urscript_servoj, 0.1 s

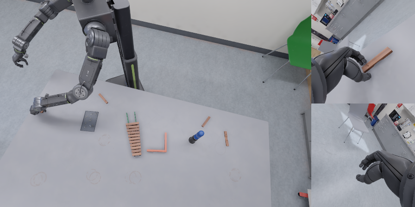R joints 57 27 -74 66 36 -50 47, 650 -158 83, -1 -1 -100, 100 5 -1, 22, tips 12 22 104, 19 57 106, 5 56 106, -8 33 55, -18 32 50. L joints 36 27 -40 59 50 -42 -14, 617 225 12, 1 0 -100, -91 41 -1, 33, tips 12 -16 104, 20 -62 106, 5 -61 105, -8 -34 55, -18 -32 50. Torso joints 784. Base. Camera 76 900 1137, -20 -35 -92, -92 38 5
servoj([0.9900, 0.4743, -1.2874, 1.1562, 0.6342, -0.8755, 0.8169]) # right
rq_move(186) # right
set_thumb([0.012, 0.022, 0.104]) # right
set_index([0.019, 0.057, 0.106]) # right
set_middle([0.005, 0.056, 0.106]) # right
set_ring([-0.008, 0.033, 0.055]) # right
set_little([-0.018, 0.032, 0.050]) # right
servoj([0.6226, 0.4648, -0.6929, 1.0219, 0.8719, -0.7344, -0.2388]) # left
rq_move(152) # left
set_thumb([0.012, -0.016, 0.104]) # left
set_index([0.020, -0.062, 0.106]) # left
set_middle([0.005, -0.061, 0.105]) # left
set_ring([-0.008, -0.034, 0.055]) # left
set_little([-0.018, -0.032, 0.050]) # left
set_torso([0.784])
set_base([0.000, 0.000, 0.0000])

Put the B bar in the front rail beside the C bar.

servoj([0.9906, 0.4729, -1.2873, 1.1537, 0.6352, -0.8750, 0.8157]) # right
set_thumb([0.013, 0.023, 0.105]) # right
set_ring([-0.009, 0.033, 0.055]) # right
servoj([0.6227, 0.4630, -0.6936, 1.0160, 0.8737, -0.7313, -0.2434]) # left
rq_move(183) # left
set_thumb([0.012, -0.021, 0.104]) # left
set_index([0.020, -0.056, 0.106]) # left
set_middle([0.005, -0.056, 0.105]) # left
set_base([0.000, 0.000, -0.0001])
